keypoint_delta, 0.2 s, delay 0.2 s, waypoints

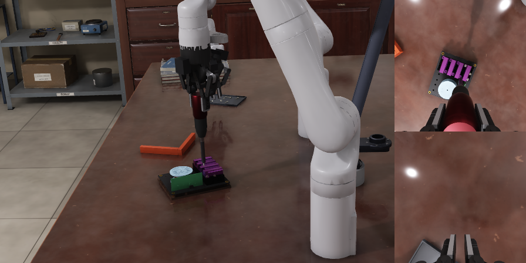R 18 697 2145, 11 98 -16, -99 9 -12, 11. L -29 526 1559, 1 100 2, 63 1 -78, 38. Camera 1524, -2 36 93, 100 7 0

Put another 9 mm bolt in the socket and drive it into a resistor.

R517500537486506519486503523 L500499501494500506506501491
